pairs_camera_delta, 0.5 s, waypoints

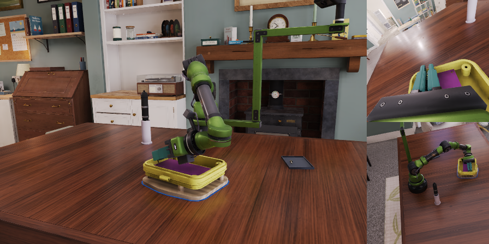R -74 99 872, -76 30 57, 61 3 80, 8. Camera 343, -2 -98 -20

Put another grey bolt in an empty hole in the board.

position x=+2 y=-1 z=+2 rotation rx=-4.6 ry=+0.4 rz=+2.8 grip=-3
